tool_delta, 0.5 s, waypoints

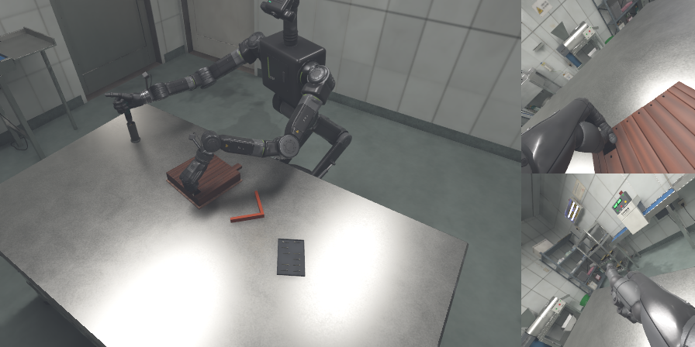R -639 845 1318, -40 13 -91, -91 4 41, 0, tips 54 100 78, 23 46 56, 5 35 62, -11 33 59, -29 44 69. L -270 999 985, -2 100 0, 72 1 69, 0, tips 12 -55 117, 20 -33 117, 7 -45 63, -11 -43 56, -22 -42 51. Base. Camera 1059, 0 68 73, 100 -1 0

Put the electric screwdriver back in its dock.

R496501500500499500500t500500500i500501500m500502497r500502498l500500498 L500500500500500500501t506489494i502508494m500500500r500500500l500500501 B500500500
